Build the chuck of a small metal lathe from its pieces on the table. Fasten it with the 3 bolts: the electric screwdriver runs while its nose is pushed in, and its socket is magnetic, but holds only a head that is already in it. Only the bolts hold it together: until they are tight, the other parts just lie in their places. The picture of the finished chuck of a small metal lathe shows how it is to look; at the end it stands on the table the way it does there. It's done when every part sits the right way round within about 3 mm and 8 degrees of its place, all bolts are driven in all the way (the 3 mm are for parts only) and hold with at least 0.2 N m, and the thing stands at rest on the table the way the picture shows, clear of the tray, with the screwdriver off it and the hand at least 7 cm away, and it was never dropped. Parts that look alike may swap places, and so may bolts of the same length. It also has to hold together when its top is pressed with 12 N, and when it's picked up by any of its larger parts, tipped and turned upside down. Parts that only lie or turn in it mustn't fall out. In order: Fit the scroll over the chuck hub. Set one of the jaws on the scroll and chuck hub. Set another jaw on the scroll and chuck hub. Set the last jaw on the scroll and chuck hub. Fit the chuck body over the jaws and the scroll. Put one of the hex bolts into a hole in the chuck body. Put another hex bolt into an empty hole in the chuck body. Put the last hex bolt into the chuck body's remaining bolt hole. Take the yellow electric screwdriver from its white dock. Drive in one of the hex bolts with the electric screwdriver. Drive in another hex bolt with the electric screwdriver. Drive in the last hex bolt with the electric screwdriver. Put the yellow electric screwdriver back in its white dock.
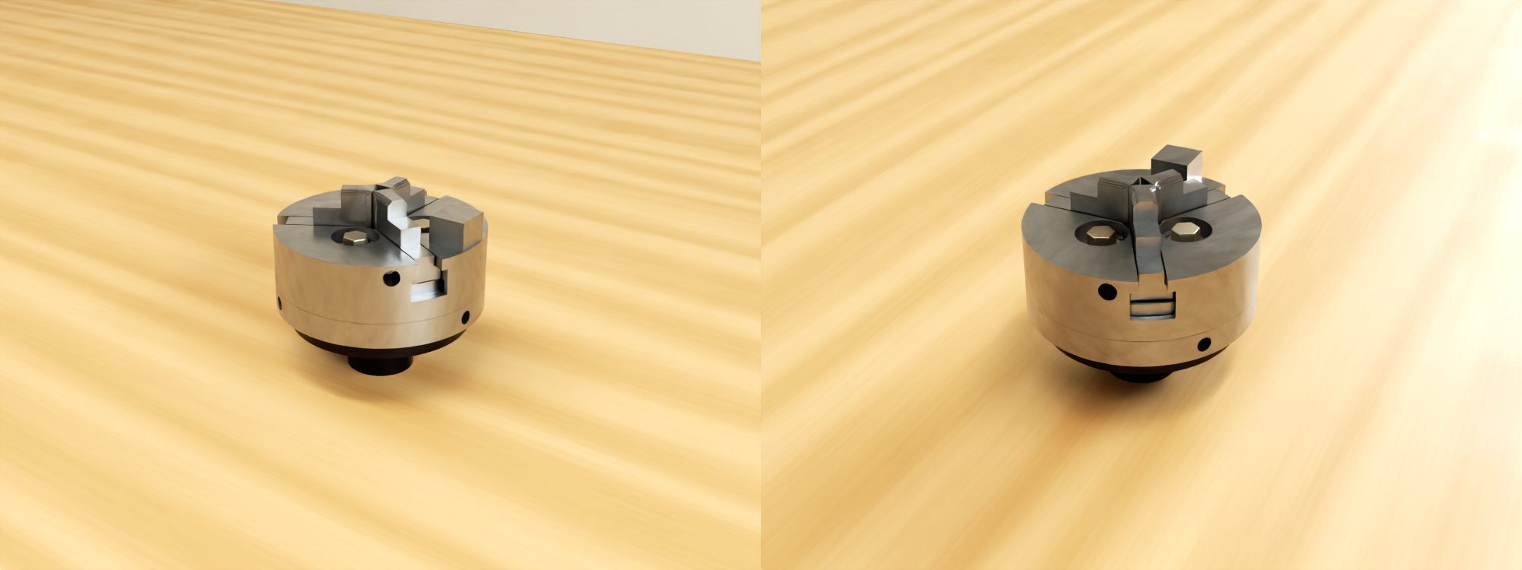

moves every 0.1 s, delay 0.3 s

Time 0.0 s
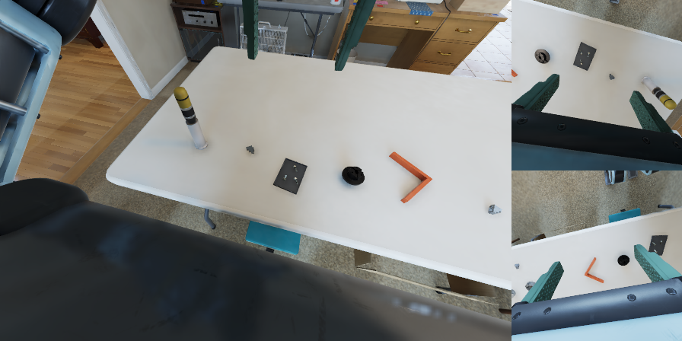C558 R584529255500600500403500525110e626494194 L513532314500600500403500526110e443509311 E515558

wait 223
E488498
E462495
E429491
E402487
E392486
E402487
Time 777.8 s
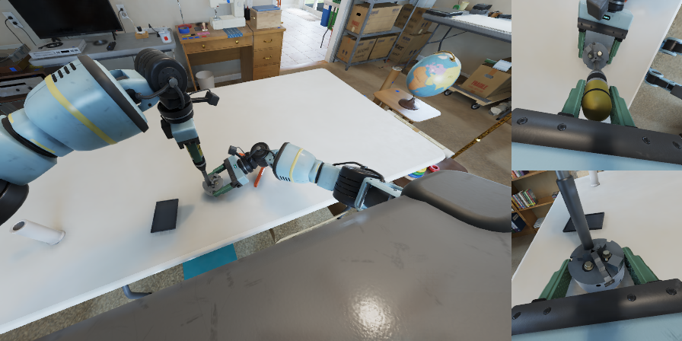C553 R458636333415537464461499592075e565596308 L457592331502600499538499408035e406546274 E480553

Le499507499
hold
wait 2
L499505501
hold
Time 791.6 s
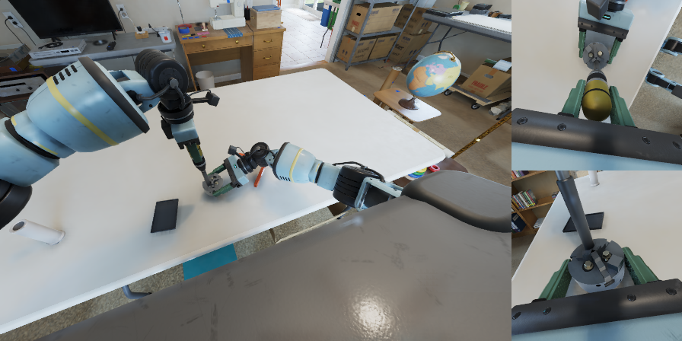C553 R458636333415538464461500592075e565595308 L457592331501600500538499408035e407547274 E480553

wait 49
L500505500
L500504500
L499503500
L499501500
hold
L500502500
hold
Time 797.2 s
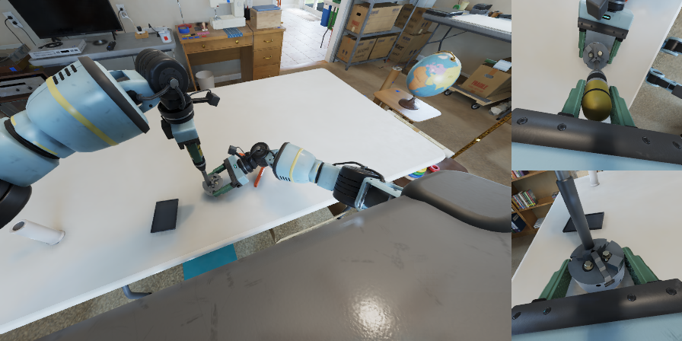C553 R458636333415538464461500592075e565595308 L457592331501600500538500408035e406547274 E480553

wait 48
L500502500
L500501500
L500500500
L500499500
hold
hold
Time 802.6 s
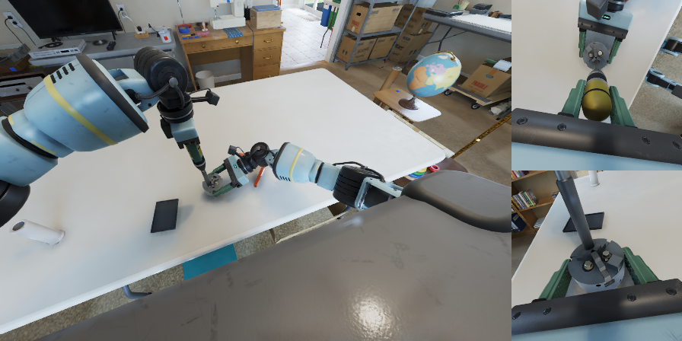C553 R458636333415538464461500592075e565595308 L458591331501600500538500408035e406547274 E480553

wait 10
L500501501
L500503501
L500504500
L500505500
hold
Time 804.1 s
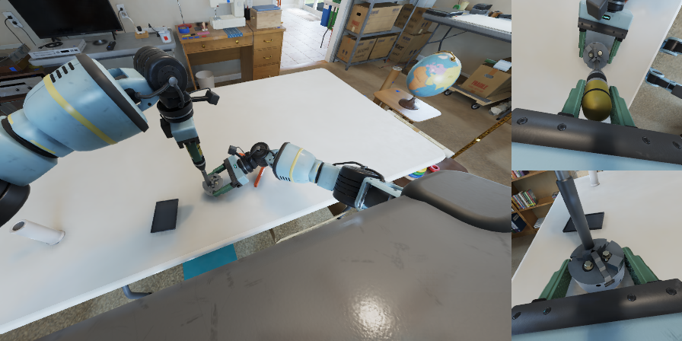C553 R458636333415538464461500592075e565595308 L458592331501600500538500408035e407547274 E480553

L500504500
L500505500
hold
hold
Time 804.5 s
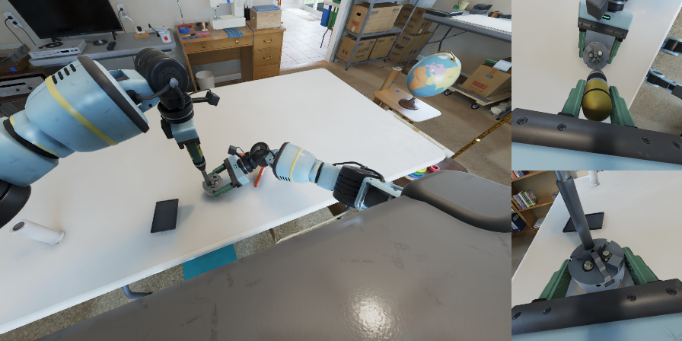C553 R458636333415538464461500592075e565595308 L458592331501600500538500408035e406547274 E480553

L500505501
hold
hold
L500504500
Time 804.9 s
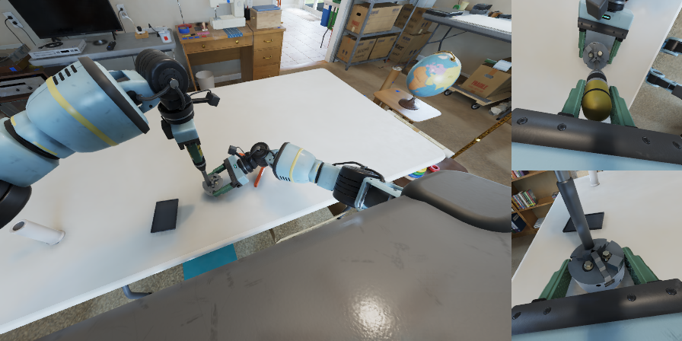C553 R458636333415538464461500592075e565595308 L458593331501600500538500408035e407547274 E480553

L500505500
hold
hold
L500505500
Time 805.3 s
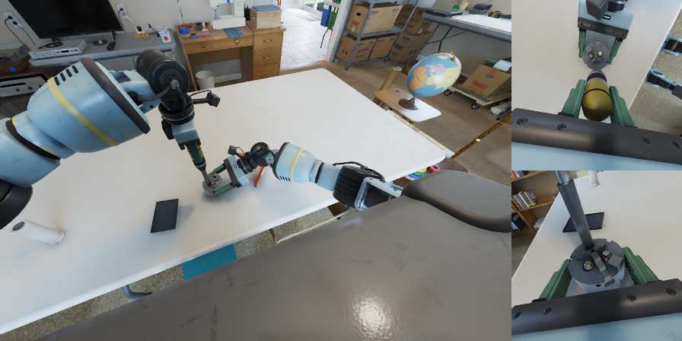C553 R458636333415538464461500592075e565595308 L458593331501600500538500408035e407548274 E480553

hold
hold
L500505501
hold
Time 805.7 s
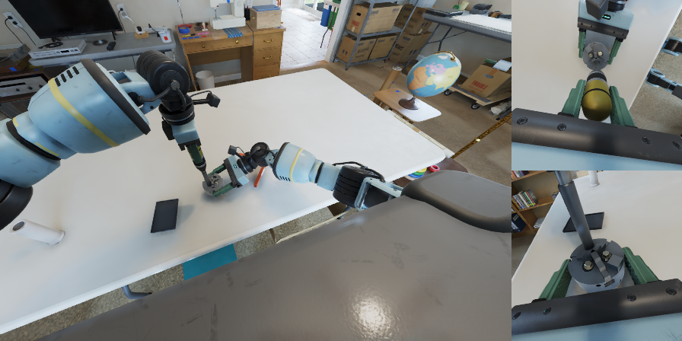C553 R458636333415538464461500592075e565595308 L458593331501600500538500408035e407548274 E480553

L500505500
hold
hold
L500505500
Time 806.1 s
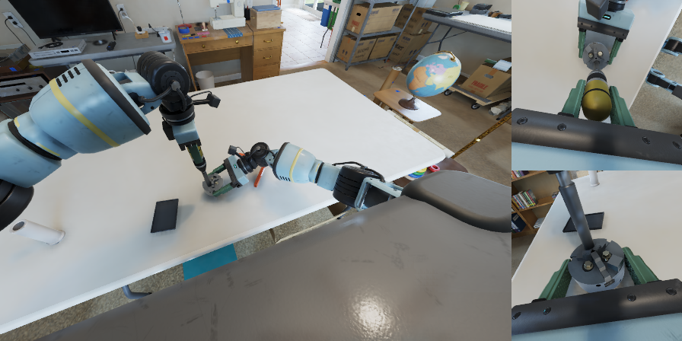C553 R458636333415538464461500592075e565595308 L458593331501600500538500408035e407548274 E480553

hold
hold
L500505501
hold
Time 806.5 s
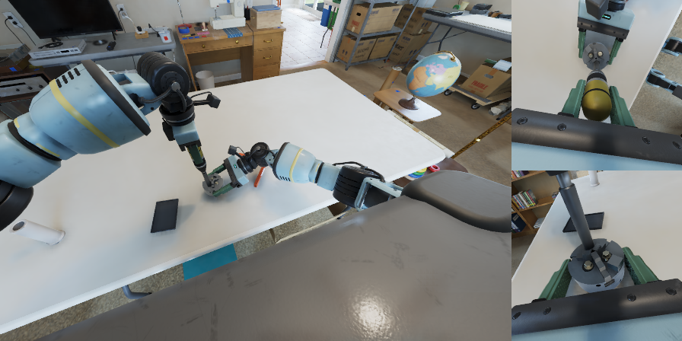C553 R458636333415538464461500592075e565595308 L458594331501600500538500408035e407548274 E480553

L500505500
hold
hold
hold
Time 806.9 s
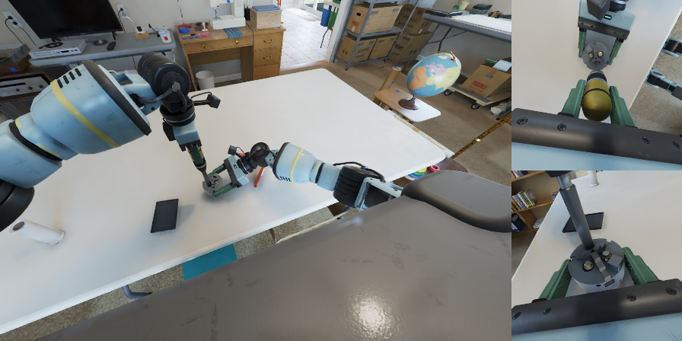C553 R458636333415538464461500592075e565595308 L458594331501600500539500408035e407548274 E480553

hold
hold
hold
hold
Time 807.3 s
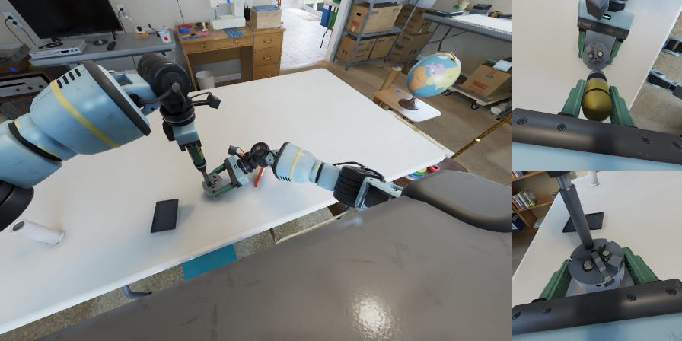C553 R458636333415538464461500592075e565595308 L458594331501600500539500408035e407548274 E480553

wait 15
L500506501
hold
hold
hold
hold
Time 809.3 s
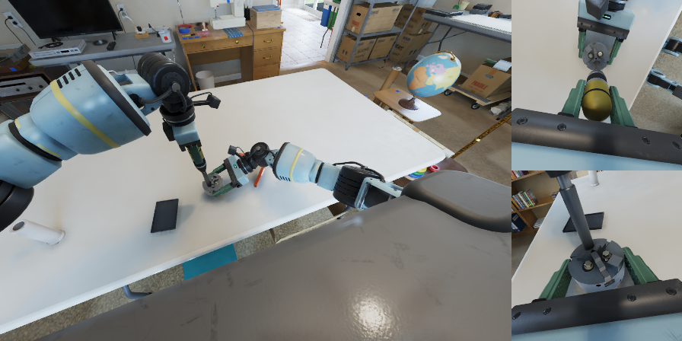C553 R458636333415538464461500592075e565595308 L458594331501600500539500408035e407548274 E480553

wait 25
L499505500
L499504500
L499502500
L500498500
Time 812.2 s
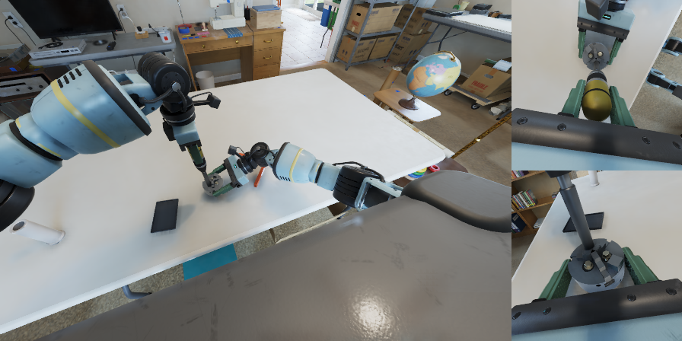C553 R458636333415538464461500592075e565595308 L458594331501600500538500408035e407548274 E480553

L500494500
L500491500
L500485501
L500483501
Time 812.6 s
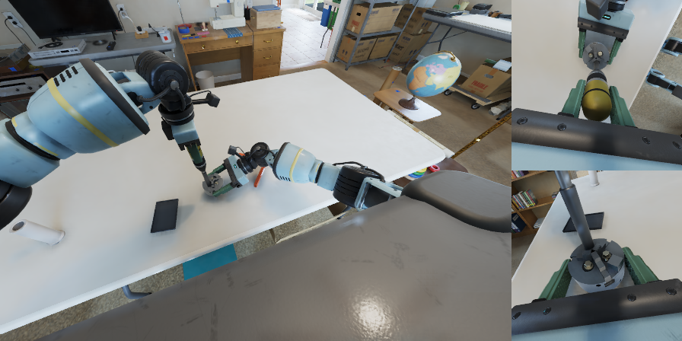C553 R458636333415538464461500592075e565595308 L458593331501600500538500408035e406547273 E480553

L502485501
L506489501
L510494501
L512498502
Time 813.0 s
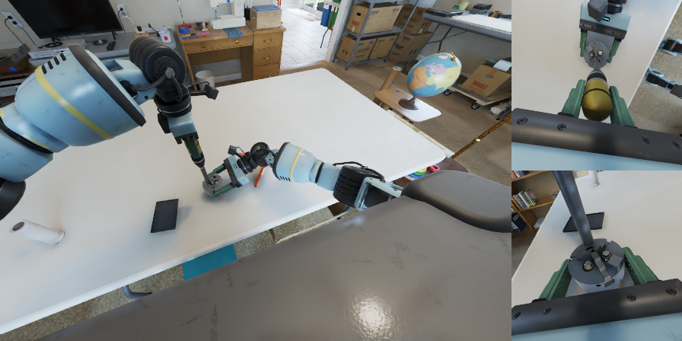C553 R458636333415538464461500592075e565595308 L458586331501600501538500408035e407544274 E480553

L513499503
L510499502
L507499501
hold
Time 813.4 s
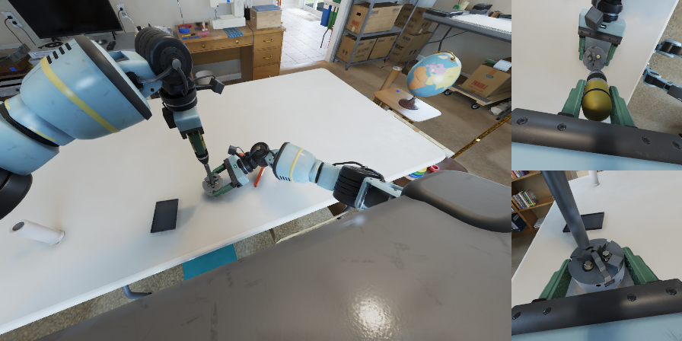C553 R458636333415538464461500592075e565595308 L463585332501600501538500408035e411543276 E480553

hold
hold
hold
hold
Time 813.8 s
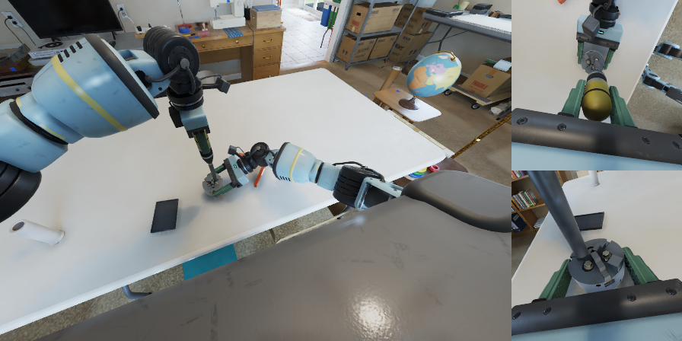C553 R458636333415538464461500592075e565595308 L464585333501600501538500408035e412543276 E480553

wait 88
L500500500
L500502500
L499504500
L499505500
L500506500
L500506500
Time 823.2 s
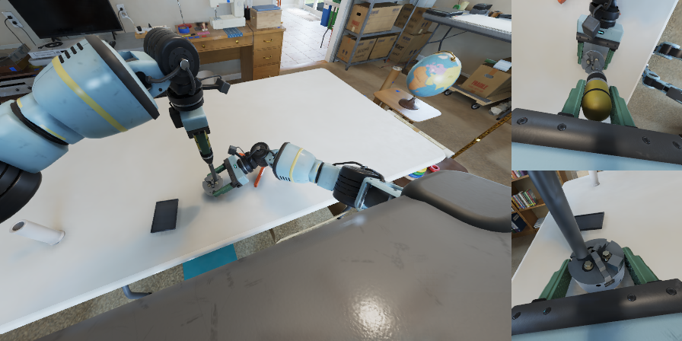C553 R458636333415538464461500592075e565595308 L464586333501600501538500408035e412544276 E480553

L500505500
L500505501
L500506501
L500506500
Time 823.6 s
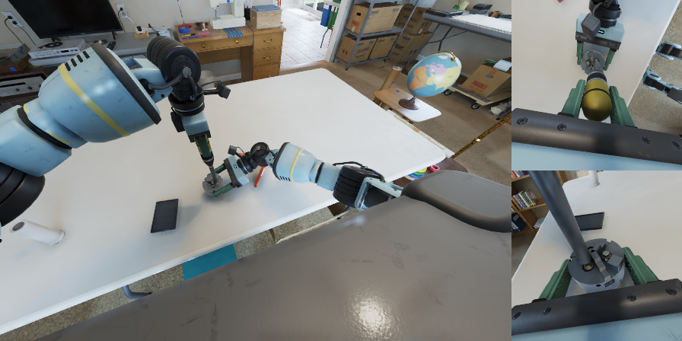C553 R458636333415538464461500592075e565595308 L464589333501600501538500408035e412545276 E480553

L500506500
L500506500
hold
hold
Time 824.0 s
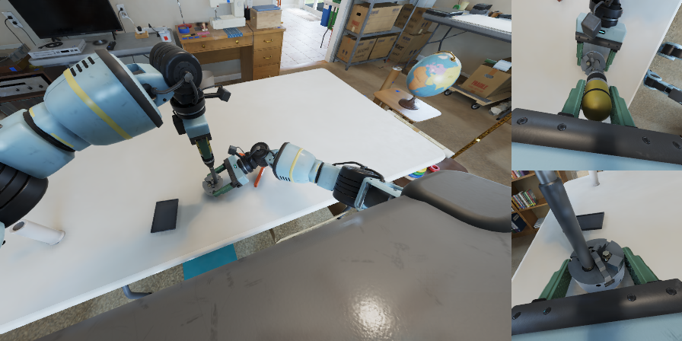C553 R458636333415538464461500592075e565595308 L464591333501600501538500408035e412546276 E480553

hold
L501505502
L500505500
hold
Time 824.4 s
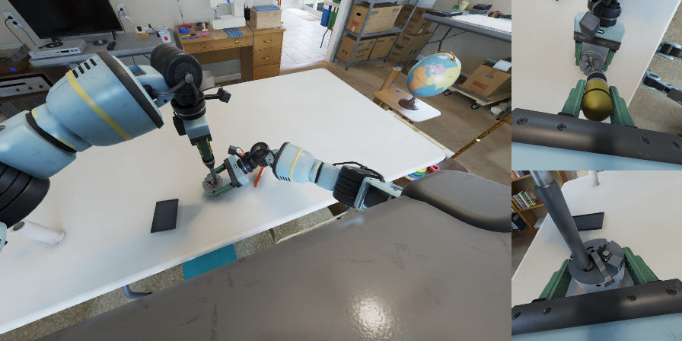C553 R458636333415537464461500592075e565595308 L464591333501600499539499408035e412546276 E480553

L500503500
L500504500
L500505501
L500505501
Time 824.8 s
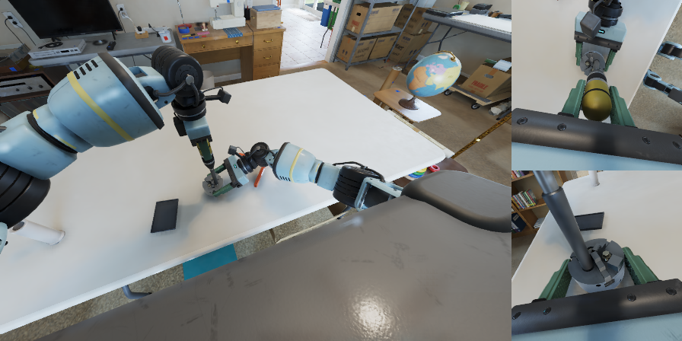C553 R458636333415538464461500592075e565595308 L464592333501600500538500408035e412547276 E480553

hold
hold
L500505500
hold
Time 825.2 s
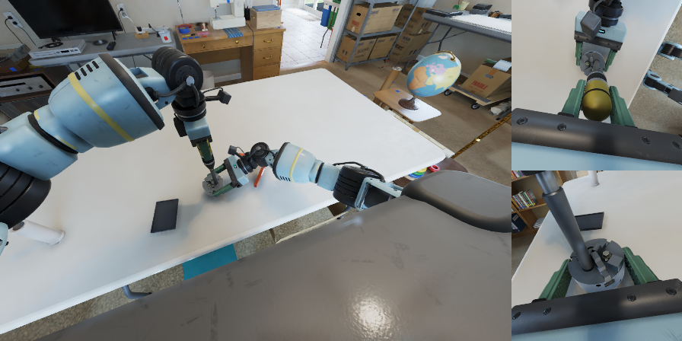C553 R458636333415537464461500592075e565596308 L464592333501600500539499408035e412547276 E480553

L500505501
L500505501
hold
L500505500
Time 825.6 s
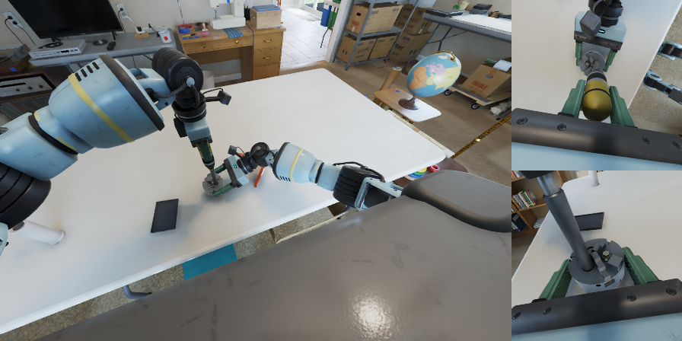C553 R458636333415538464461500592075e565595308 L464592333501600500539500408035e412547276 E480553

hold
L500505501
hold
L500505501
